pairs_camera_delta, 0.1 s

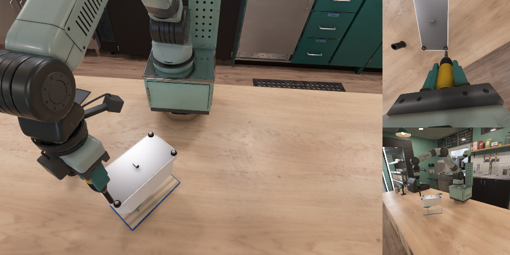R -185 93 432, -1 62 78, 85 41 -32, 32. Camera 756, 1 -63 -78

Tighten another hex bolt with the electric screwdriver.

position x=+0 y=-1 z=-1 grip=-32
